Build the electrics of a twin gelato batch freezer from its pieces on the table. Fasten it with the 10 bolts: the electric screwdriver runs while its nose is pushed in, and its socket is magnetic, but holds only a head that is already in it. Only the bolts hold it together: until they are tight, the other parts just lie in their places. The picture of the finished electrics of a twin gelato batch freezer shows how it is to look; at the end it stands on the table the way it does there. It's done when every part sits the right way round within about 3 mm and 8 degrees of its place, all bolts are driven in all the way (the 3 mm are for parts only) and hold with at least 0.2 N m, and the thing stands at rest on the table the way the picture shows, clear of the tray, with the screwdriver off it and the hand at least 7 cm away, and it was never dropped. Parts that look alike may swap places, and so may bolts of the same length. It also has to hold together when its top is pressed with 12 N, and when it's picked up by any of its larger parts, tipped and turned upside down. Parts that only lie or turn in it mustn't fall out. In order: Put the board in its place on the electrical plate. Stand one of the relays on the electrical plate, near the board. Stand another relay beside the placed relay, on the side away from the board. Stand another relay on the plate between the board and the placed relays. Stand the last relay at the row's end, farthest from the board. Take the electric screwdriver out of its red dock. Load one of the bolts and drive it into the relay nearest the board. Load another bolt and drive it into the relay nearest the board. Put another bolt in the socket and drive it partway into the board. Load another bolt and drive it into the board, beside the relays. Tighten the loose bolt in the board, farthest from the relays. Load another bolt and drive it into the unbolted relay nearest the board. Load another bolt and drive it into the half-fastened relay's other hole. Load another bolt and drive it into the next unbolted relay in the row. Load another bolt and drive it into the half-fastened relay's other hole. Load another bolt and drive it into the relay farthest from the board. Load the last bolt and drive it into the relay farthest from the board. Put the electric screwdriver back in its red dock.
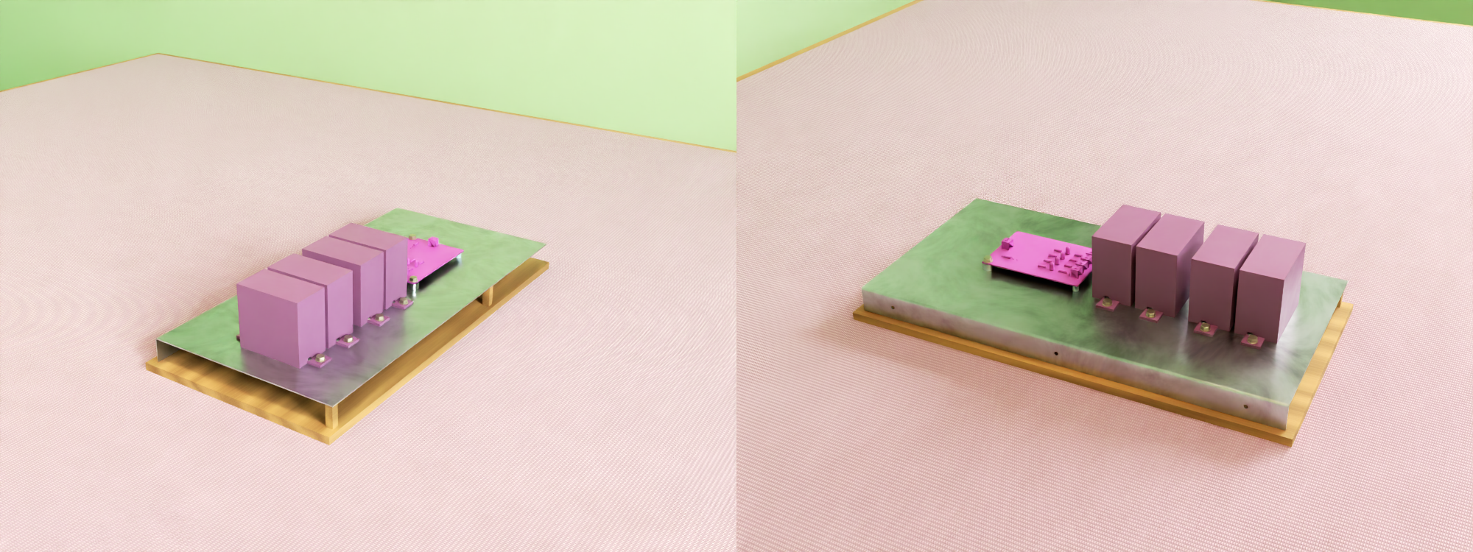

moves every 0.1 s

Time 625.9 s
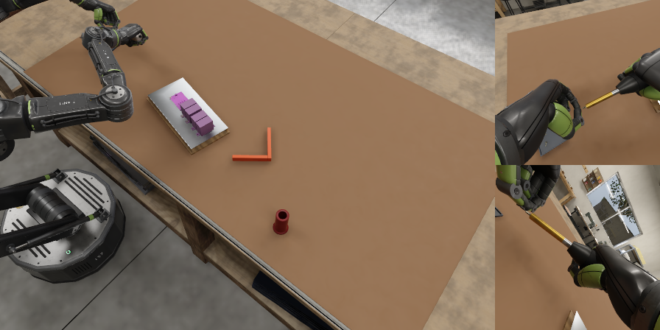C557 R392746539545588518537463585000t536565601i520536570m506535570r491531565l479530562e394715439 L358746559521584450434474429000t518459605i519449608m507456566r490458559l479460553e258718556

hold
Rt498505498 Lt500498499m500500501
hold
Lr500500501
hold
Rl501510488
Lm500500501
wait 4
Ll500500501
hold
hold
Rt498506496
Ri501507485l500510488
hold
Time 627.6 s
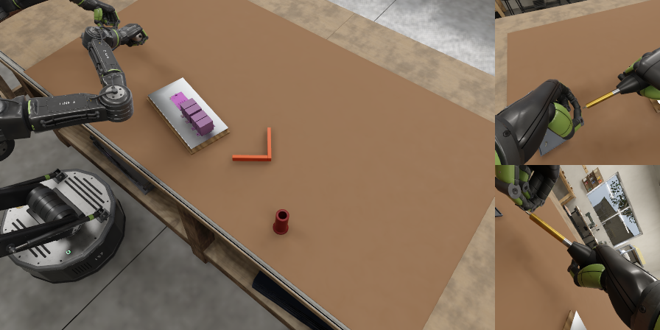C557 R392746539545588518537463585000t536565602i520536570m506535570r491531565l478530562e394715439 L358746559521584450434474429000t518460606i519449608m507457568r490458561l478460555e258718556

hold
hold
hold
hold
hold
Rl501510488
hold
Rt498505497
hold
hold
hold
hold
Rl502511488
hold
hold
Ri501507486
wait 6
Rl501510487
Rm499509489
hold
